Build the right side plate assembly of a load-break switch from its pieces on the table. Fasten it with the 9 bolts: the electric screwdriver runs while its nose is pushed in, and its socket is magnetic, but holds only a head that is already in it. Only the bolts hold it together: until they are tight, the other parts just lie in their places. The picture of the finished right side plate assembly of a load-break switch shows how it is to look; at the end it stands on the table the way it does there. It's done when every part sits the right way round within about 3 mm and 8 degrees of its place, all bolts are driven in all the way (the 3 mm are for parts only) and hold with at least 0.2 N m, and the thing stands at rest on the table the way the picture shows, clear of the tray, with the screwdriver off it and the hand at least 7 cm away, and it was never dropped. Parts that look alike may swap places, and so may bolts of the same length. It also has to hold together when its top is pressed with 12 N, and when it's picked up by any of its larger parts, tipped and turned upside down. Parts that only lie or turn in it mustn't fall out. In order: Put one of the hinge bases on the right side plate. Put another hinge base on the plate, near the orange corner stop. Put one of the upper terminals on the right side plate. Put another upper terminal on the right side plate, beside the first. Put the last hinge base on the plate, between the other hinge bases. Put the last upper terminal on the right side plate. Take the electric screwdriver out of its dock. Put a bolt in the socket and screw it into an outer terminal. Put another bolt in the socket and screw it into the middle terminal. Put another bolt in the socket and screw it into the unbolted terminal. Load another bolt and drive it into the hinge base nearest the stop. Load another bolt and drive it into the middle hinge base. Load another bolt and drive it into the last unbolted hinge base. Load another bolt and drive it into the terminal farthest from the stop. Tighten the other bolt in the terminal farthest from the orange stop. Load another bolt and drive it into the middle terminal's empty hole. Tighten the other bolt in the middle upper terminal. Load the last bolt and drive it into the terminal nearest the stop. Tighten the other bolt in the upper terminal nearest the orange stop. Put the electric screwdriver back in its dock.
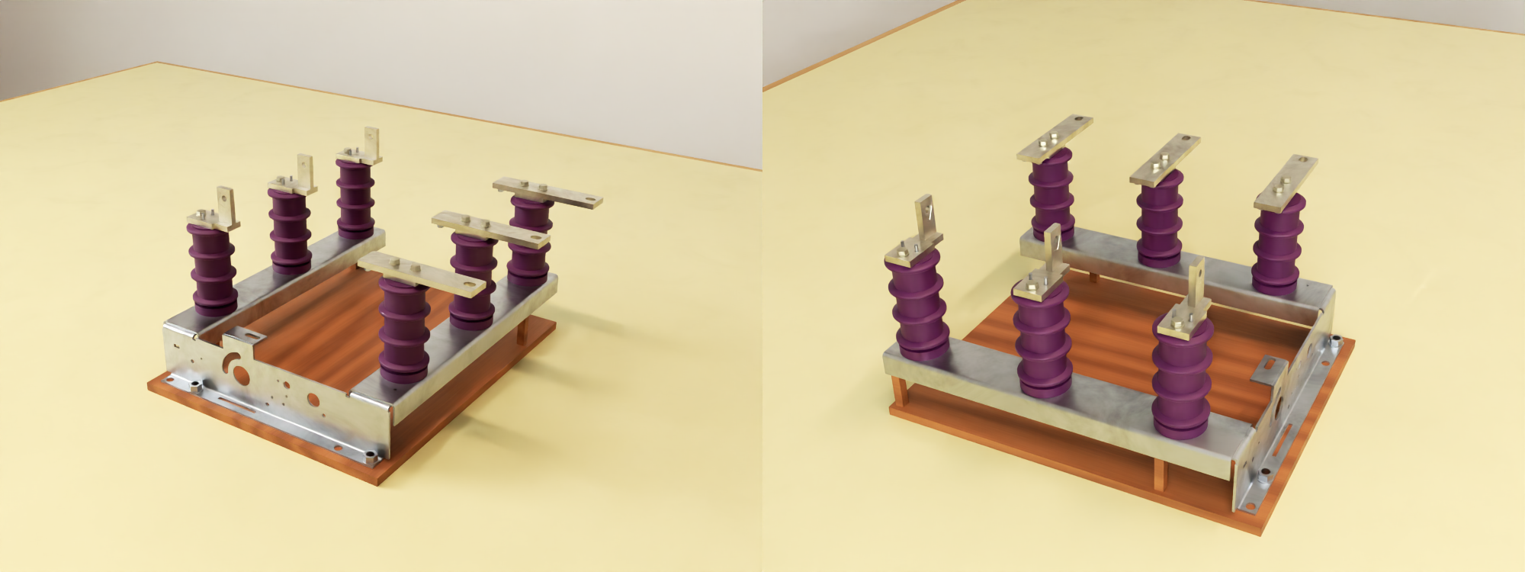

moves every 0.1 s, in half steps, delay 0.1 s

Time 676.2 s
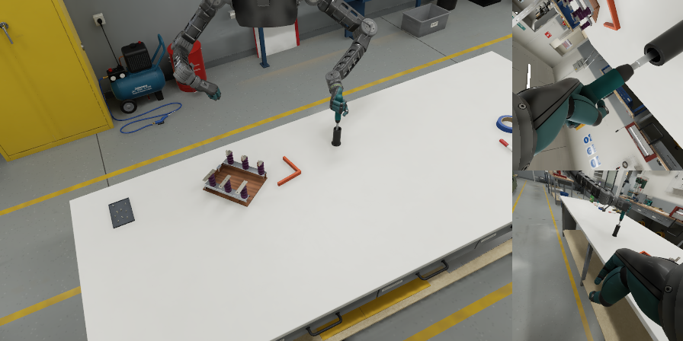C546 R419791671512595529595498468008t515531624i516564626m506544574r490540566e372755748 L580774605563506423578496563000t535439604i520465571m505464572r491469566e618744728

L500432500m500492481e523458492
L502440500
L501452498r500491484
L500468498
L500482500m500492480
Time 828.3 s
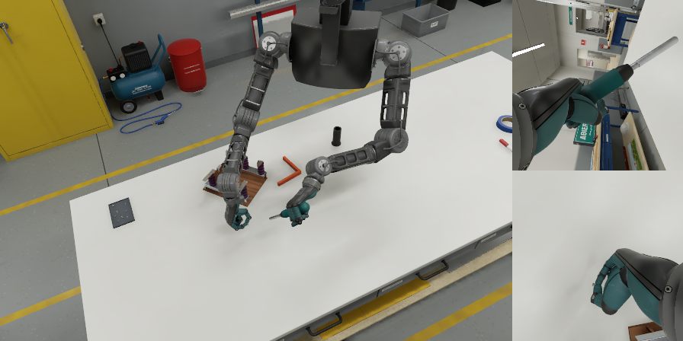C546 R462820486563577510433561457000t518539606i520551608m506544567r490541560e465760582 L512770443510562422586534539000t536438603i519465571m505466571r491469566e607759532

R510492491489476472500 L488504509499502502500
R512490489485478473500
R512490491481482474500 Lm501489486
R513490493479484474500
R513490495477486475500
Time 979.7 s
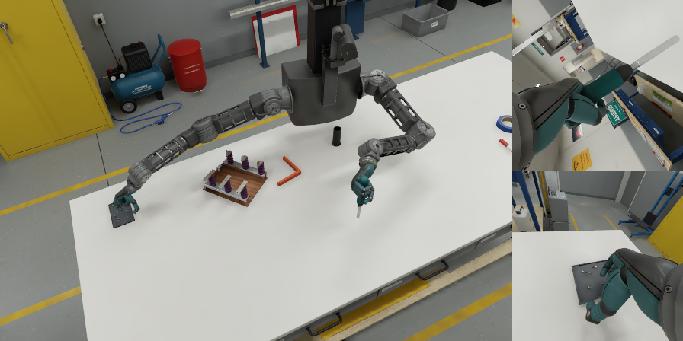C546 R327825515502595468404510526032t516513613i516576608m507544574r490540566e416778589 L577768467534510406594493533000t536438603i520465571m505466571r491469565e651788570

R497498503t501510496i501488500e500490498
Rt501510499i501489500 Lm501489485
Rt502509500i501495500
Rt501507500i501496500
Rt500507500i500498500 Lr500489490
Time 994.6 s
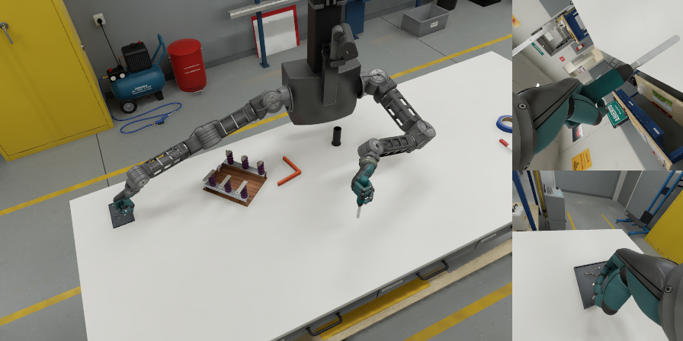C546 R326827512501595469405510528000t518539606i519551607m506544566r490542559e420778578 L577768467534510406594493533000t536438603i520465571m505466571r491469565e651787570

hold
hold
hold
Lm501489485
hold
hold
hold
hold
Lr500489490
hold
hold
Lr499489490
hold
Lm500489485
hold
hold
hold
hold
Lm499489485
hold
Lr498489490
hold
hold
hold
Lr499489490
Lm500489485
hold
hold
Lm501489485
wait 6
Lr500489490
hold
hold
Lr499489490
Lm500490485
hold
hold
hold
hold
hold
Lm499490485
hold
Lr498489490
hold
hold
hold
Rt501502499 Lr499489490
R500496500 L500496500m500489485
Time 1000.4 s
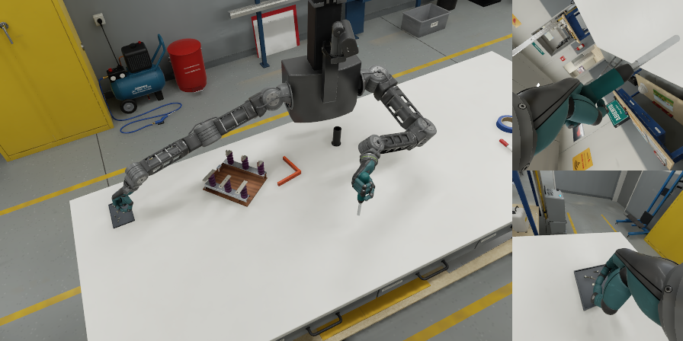C546 R326822512501595469405510528000t518539607i519551607m506544566r490542559e420774578 L577763467534510406594493533000t536438603i520465571m506466571r491469565e651784570

R500448502e500448500 L500446500e502446500
R500442500e500440500 L500442500e500440500
R500436498e501434498 L500436498e500434502
R500430500e503428497 L500430500e499428502
R502428501e504424499 L500426500r500489490e497424505
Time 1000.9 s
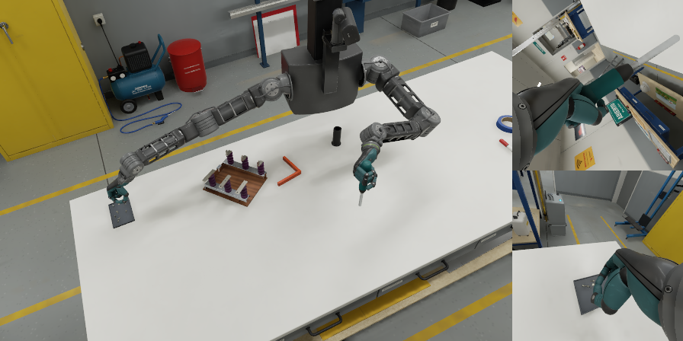C546 R326806512501595469405510528000t518539607i519551608m506544566r490542559e420759578 L577748467534510406594493533000t536438603i520465571m506466571r491469565e652769570

R500426502e506422499 L500424500e496422507
R500426502e509420496 L500426500e495420512
R502426501e511420495 L500426498e493420514
R502428501e513422495 L500426498m500490485r499489490e492422516
R502432501e515428494 L500430500e490426519
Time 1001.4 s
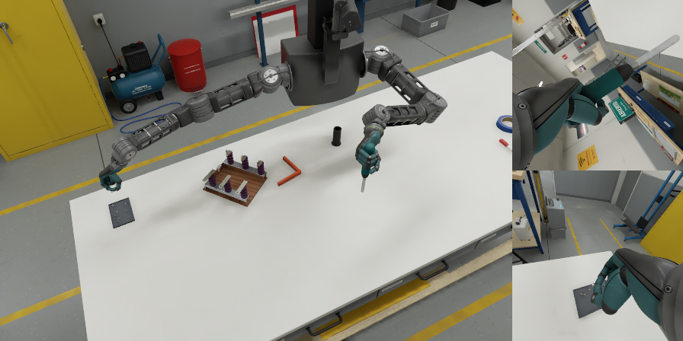C546 R325785511502595470405511529000t518539607i519551608m506544566r490542559e418739579 L577727467534510406594493533000t536438603i520465571m506466571r491469565e653749568

R503436503e517432494 L502436500e489430521
R503442503e517438494 L502442500e487436522
R503450503e517446494 L500448500e487442522
R505458503e517454494 L500456500m499489485e485450524
R505466503e517462494 L500462500e485458524
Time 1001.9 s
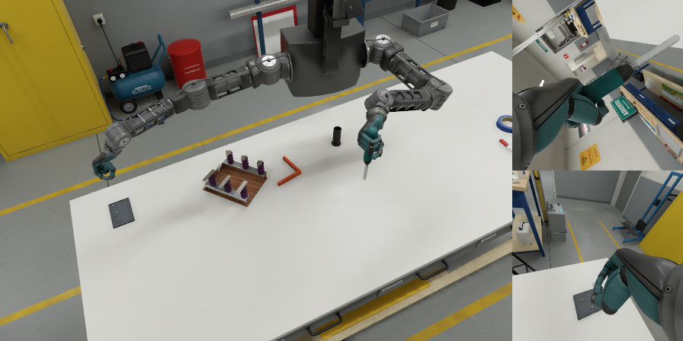C546 R325769511502595470405511529000t518539607i519551608m506544566r490542559e418722579 L577711467534510406594493533000t536438603i520465571m506466571r491469565e653732567

R503474503e519472493 L500472500r498489490e485468524
R502484501e518482491 L500482500e487478522
R503494503e517490494 Le489486521
Re516496496 Le488492519
Re514498497 Le491496515
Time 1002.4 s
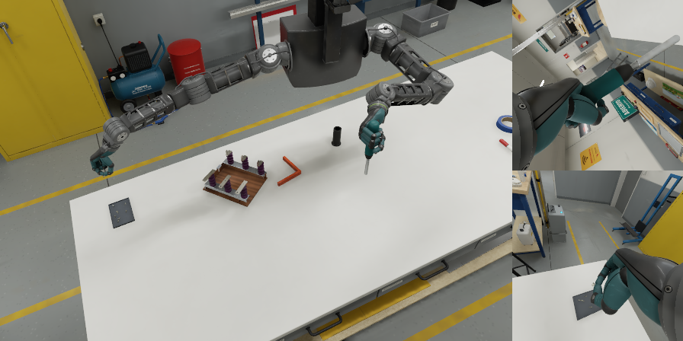C546 R326764511502595470405511528000t518539607i519551608m506544566r490542559e419716579 L577706467534510406594493533000t536438603i520465571m505466571r491469565e653726568

Re509496496 Lm500489485r499489490
hold
hold
Lm501489485
hold
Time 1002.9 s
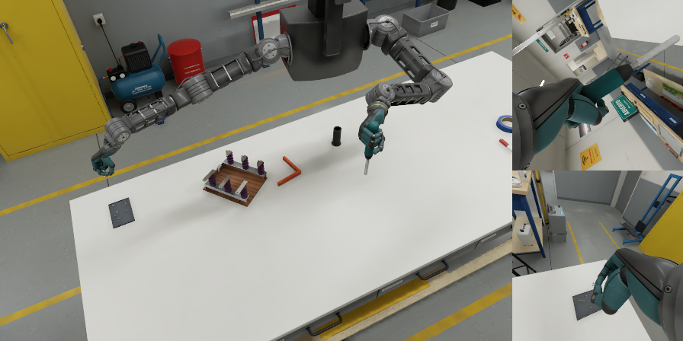C546 R326765512501595469405510528000t518539607i519551608m506544566r490542559e420716578 L577707467534510406594493533000t536438603i520465571m505466571r491469565e652725570

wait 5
Lr500489490
hold
R500500500
R503504503498498500500 Lr499489490
R510506506496496501500 Lm500490485
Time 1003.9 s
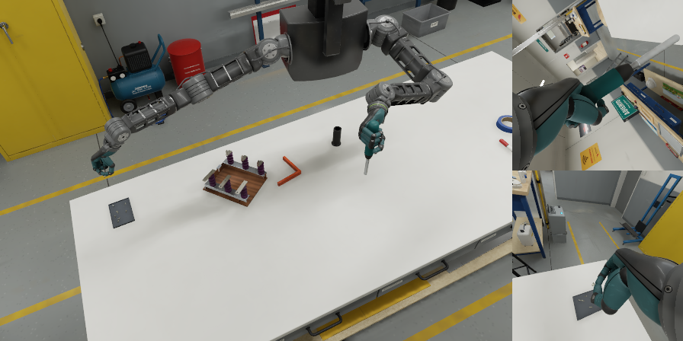C546 R326765512501595469405510528000t518539607i519551608m506544566r490542559e420716579 L577706467534510406594493533000t536438603i520465571m506466571r492469565e652725570

R513506509494496501500
R515506511492496502500
R515508511492494502500
R520514516488492503500e503552555
R527518524484490504500 Lm499489485
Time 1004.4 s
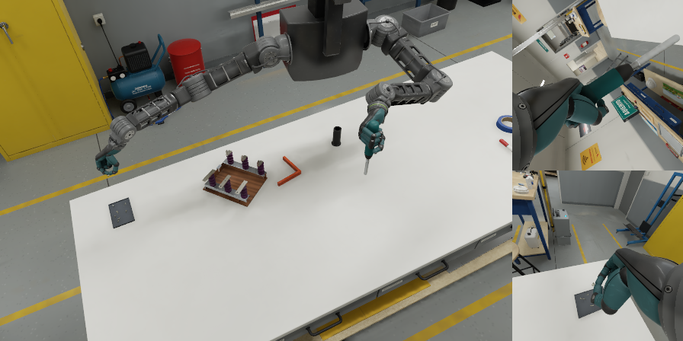C546 R329767514501593464403510524000t518539607i519551608m506544566r490542559e417722592 L577706467534510406594493533000t536438603i520465571m506466571r491469565e652725570

R531522534483490506500
R533520533481490507500
R532520531481488507500
R534522529481488507500 Lr498489490
R533522527481488505500i501497498
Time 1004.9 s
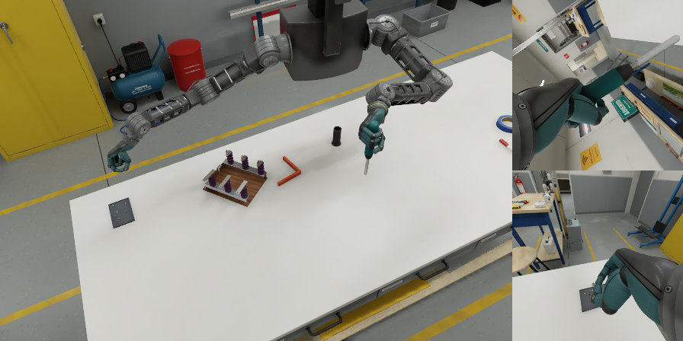C546 R337771522500586450401507513000t518539607i519551608m506544566r490542559e423741610 L577706467534510406594493533000t536438603i520465571m505466571r491469565e652725570

R533522527481488505500
R534522529481488505500 Lm500489485
R534522529481488505500e536534555 Lr499489490
R534522529483488506500
R532520529483488506500 Lm501489485
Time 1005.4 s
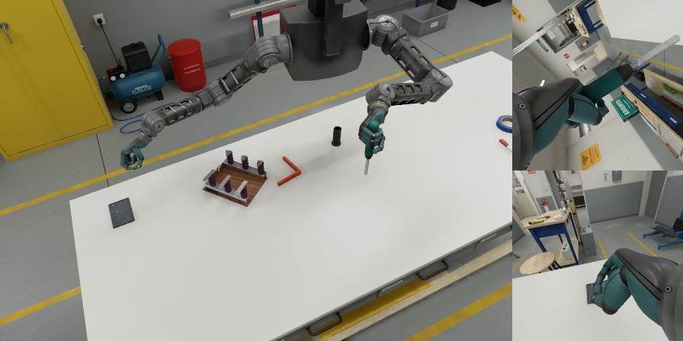C546 R346777529502576435400503501000t518539607i520551608m506544566r490542559e433753625 L577706467534510406594493533000t536438603i520465571m505466571r491469565e652725570

R533520527481488505500
R533522527481488505500
R533522527481488507500
R533520527481488507500
R533522527481488505500
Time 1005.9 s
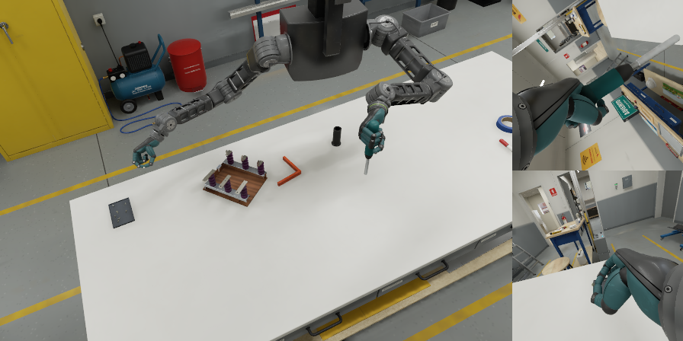C546 R355782536505564423401496490000t518539607i520551608m506544566r490542559e444759638 L577706467534510406594493533000t536438603i520465571m506466571r491469565e652725570

R531522527481488505500
R531522527481488507500
R531522527481488507500 Lr500489490
R530524530483488504500
R531522527481488505500
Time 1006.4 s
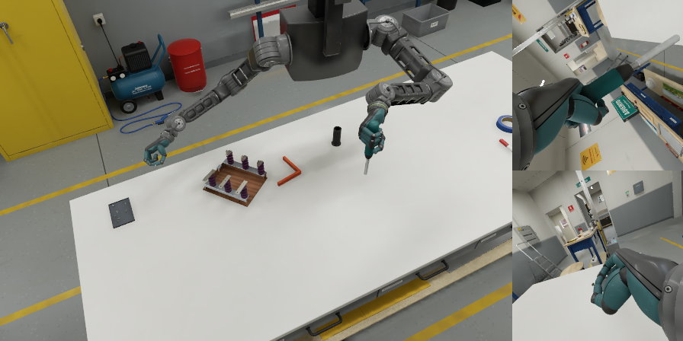C546 R364788544510551414403487481000t518539606i520551607m506544566r490542559e450757650 L577706467534510406594493533000t536438603i520465571m506466571r491469565e652725570

R535520524479488505500i500498498e567554471 Lr499489490
R535522524481488507500 Lm500490485
R531520527481486507500
R531522527481486507500 Li501491485
R530520523483490506500t500502499
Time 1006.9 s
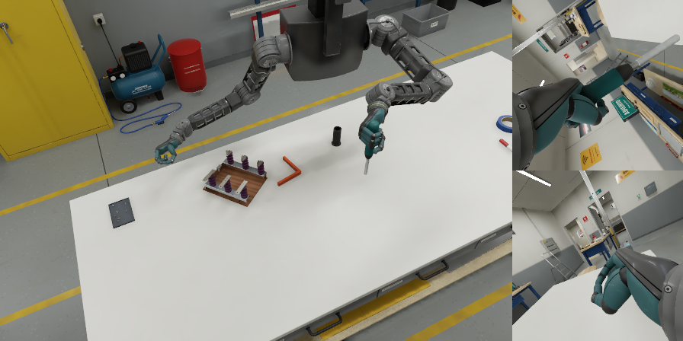C546 R374793551518536408406479473000t518540606i520550607m506544566r490542559e466769644 L577706467534510406594493533000t536438603i520465571m506466571r491469565e652725570

R497498497502502500500i500498499
hold
Lm499489485
hold
hold
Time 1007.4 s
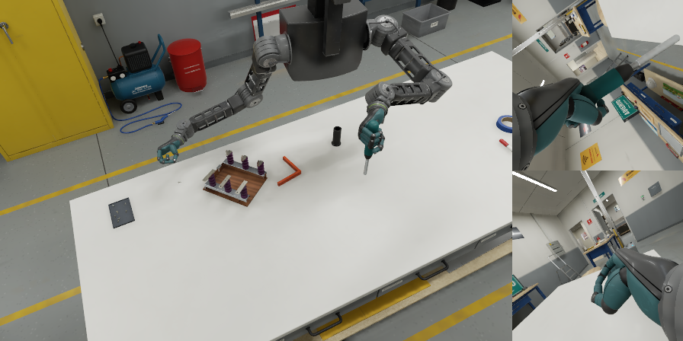C546 R375794552519533408407477473000t518540606i519550607m506544566r490542559e468771642 L577706467534510406594493533000t536438603i519465571m505466571r491469565e652725570

Lr498489490
hold
hold
Lm500489485r499489490
hold
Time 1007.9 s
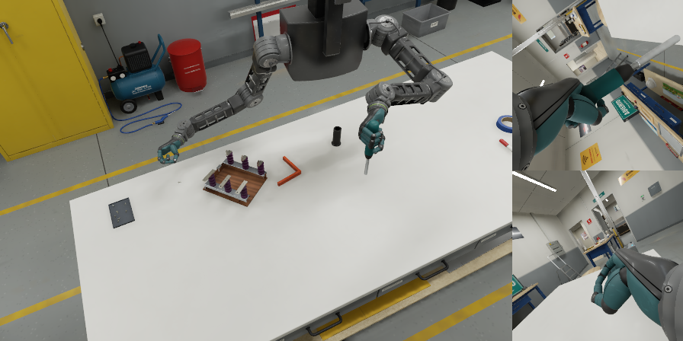C546 R375794552519533408407477473000t518540606i519550607m506544566r490542559e468771642 L577706467534510406594493533000t536438603i519465571m505466571r491469565e652725570

Lm501489485
hold
Li502491485
hold
hold
hold
hold
hold
Lr500489490
hold
hold
Lr499489490
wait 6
Lm500490485
hold
hold
hold
Lr498489490
hold
hold
Lm499489485
Lr499489490
hold
hold
hold
Lm500489485
hold
hold
hold
Lm501489485
hold
Lr500489490
hold
hold
Lr499489490
hold
hold
hold
hold
hold
Lm500490485
hold
hold
hold
hold
Lr498489490
hold
Lm499489485
hold
hold
Lr499489490
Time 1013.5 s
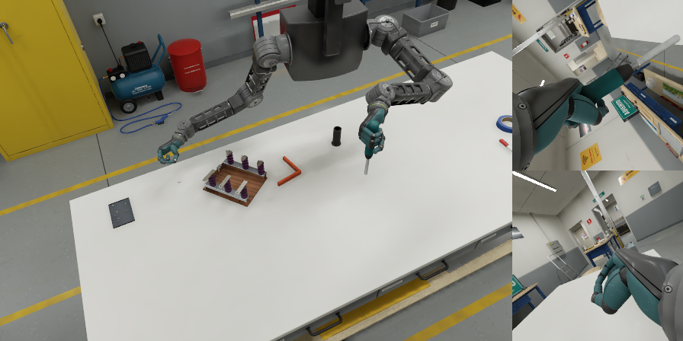C546 R375794552519533408407477473000t518540606i519550607m506544566r490542559e468771642 L577706467534510406594493533000t536438603i520465571m506466571r491469565e652725570

hold
hold
Lm500489485
hold
hold
Lm501489485
hold
Lr500489490
hold
hold
hold
hold
Lr499489490
hold
hold
hold
Lm500490485
hold
hold
Lr498489490
hold
hold
Lm499489485
hold
hold
hold
hold
hold
Lm500490485r499489490
hold
hold
Lm501489485
Lr500489491
hold
hold
Lr499489490
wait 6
Lm500490485
hold
hold
hold
hold
hold
Lm499490485r498489490
hold
hold
hold
hold
Lr499489490
Lm500490485
hold
hold
Lm501489485
R500500500500498498500
R500504502503496495500t500499499i500502500m500500502r500499502
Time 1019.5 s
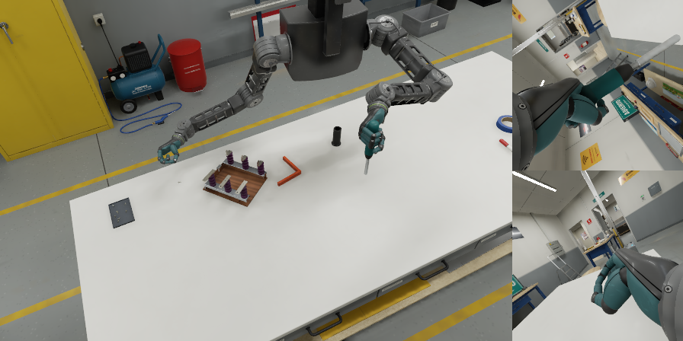C546 R375794552519533408407477472000t518540606i519550607m506544566r490542559e468771642 L577706467534510406594493533000t536438603i520465571m506466571r491469565e652725570

R499508502507494494500t500496500i499507501m500501504r500499505
R499510504512490489500t500494501i499510501m500499507r500499506 Lr500489490
R499514506518486483500r500499505
R498516507522486480500m500499504
R498520507525488477500 Lr499489490
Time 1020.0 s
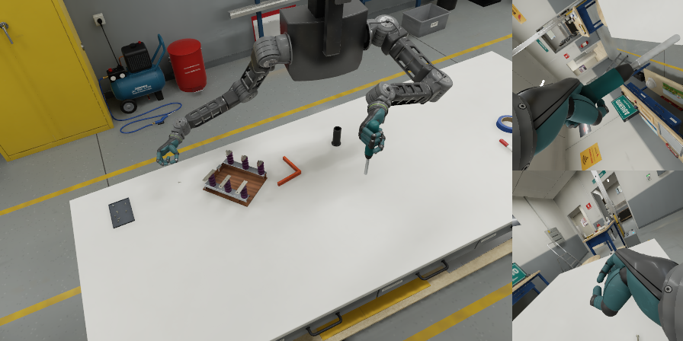C546 R375797554531540414408491462002t518534606i518560608m506543573r490540566e461766647 L577706467534510406594493533000t536438603i520465571m506466571r491469565e652725570

R499522506529490476500
R502520508530492478500
R500520508532496480500
R501522506533500482500e445438518 Lm500490485
R501520506533504484500e455448511
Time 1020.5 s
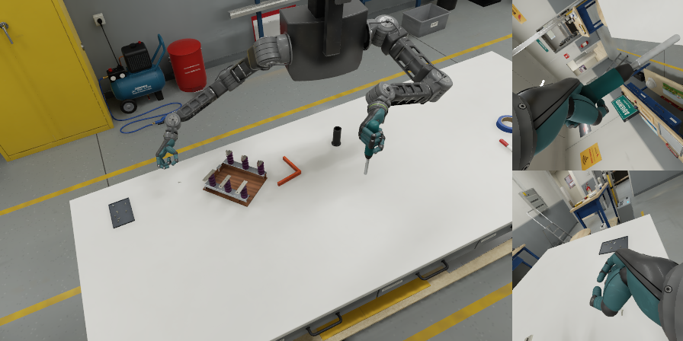C546 R376803557546553429412521458003t518534607i518560608m506543574r490540566e447753653 L577706467534510406594493533000t536438603i520465571m506466571r491469565e652725570

R502520508533506484500e471470501
R504520507534510488500e483486496
R503520505534514489500e490496494
R504520507533518492500e498506490 Lm499490485
R504518507532520496500e502508491 Lr498489490
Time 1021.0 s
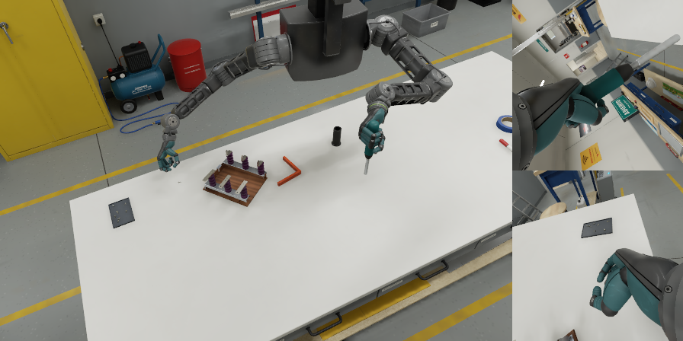C546 R377809560548567444413543477003t518534607i518560608m506543574r490540566e439745654 L577706467534510406594493533000t536438603i520465571m506466571r491469565e652725570

R504518507531522501500
R504518507530524503500e502510491
R504518507528524503500e509520487
R507520504526526506500
R505518505523528511500 Lm500489485
